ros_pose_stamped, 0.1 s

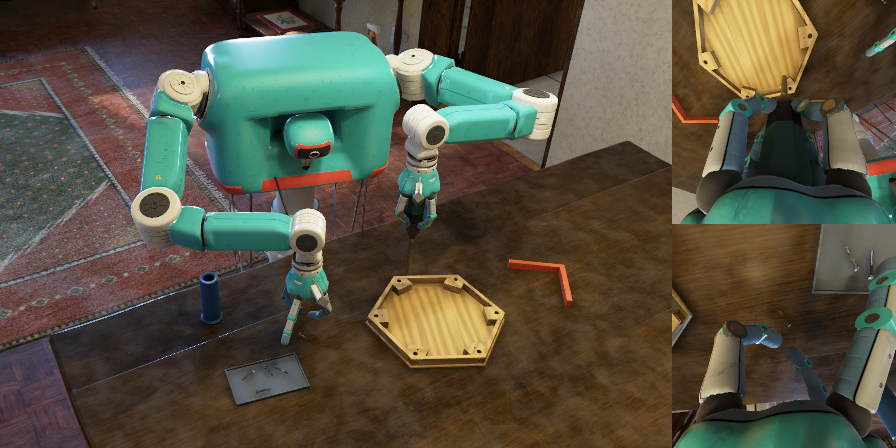R 445 -88 66, 0 0 -100, -64 -76 0, 12, tips 0 -12 111, 96 0 108, 0 12 111, -96 0 108. L 401 152 240, 0 0 -100, 36 -93 0, 26, tips 0 20 122, 20 0 122, 0 -20 122, -20 0 122. Base. Camera 1527 -386 1104, -77 25 -58, 28 96 4
right_pose: {position: {x: 0.4451, y: -0.0883, z: 0.0663}, orientation: {x: 0.939, y: -0.343, z: 0.000, w: 0.001}}
right_gripper: {position: 0.0115}
right_thumb: {thumb_x: 0.0000, thumb_y: -0.0125, thumb_z: 0.1112}
right_index: {index_x: 0.0961, index_y: 0.0000, index_z: 0.1084}
right_middle: {middle_x: 0.0000, middle_y: 0.0125, middle_z: 0.1113}
right_ring: {ring_x: -0.0962, ring_y: 0.0000, ring_z: 0.1083}
left_pose: {position: {x: 0.4013, y: 0.1519, z: 0.2404}, orientation: {x: -0.983, y: -0.181, z: -0.001, w: 0.002}}
left_gripper: {position: 0.0263}
left_thumb: {thumb_x: 0.0000, thumb_y: 0.0196, thumb_z: 0.1217}
left_index: {index_x: 0.0196, index_y: 0.0000, index_z: 0.1222}
left_middle: {middle_x: 0.0000, middle_y: -0.0201, middle_z: 0.1225}
left_ring: {ring_x: -0.0201, ring_y: 0.0000, ring_z: 0.1224}
base: {forward: 0.0000, left: 0.0000, turn_left: 0.000}

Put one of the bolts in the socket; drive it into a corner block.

right_pose: {position: {x: 0.4461, y: -0.0885, z: 0.0637}, orientation: {x: 0.859, y: -0.513, z: -0.001, w: 0.002}}
right_gripper: {position: 0.0116}
right_thumb: {thumb_x: 0.0000, thumb_y: -0.0124, thumb_z: 0.1115}
right_index: {index_x: 0.0955, index_y: 0.0000, index_z: 0.1086}
right_middle: {middle_x: 0.0000, middle_y: 0.0125, middle_z: 0.1115}
right_ring: {ring_x: -0.0963, ring_y: 0.0000, ring_z: 0.1082}
left_pose: {position: {x: 0.4011, y: 0.1517, z: 0.2416}, orientation: {x: -0.983, y: -0.181, z: -0.001, w: 0.002}}
left_gripper: {position: 0.0113}
left_thumb: {thumb_x: 0.0000, thumb_y: -0.0064, thumb_z: 0.1047}
left_index: {index_x: -0.0204, index_y: -0.0060, index_z: 0.0892}
left_middle: {middle_x: -0.0010, middle_y: 0.0219, middle_z: 0.0875}
left_ring: {ring_x: 0.0219, ring_y: -0.0060, ring_z: 0.0854}
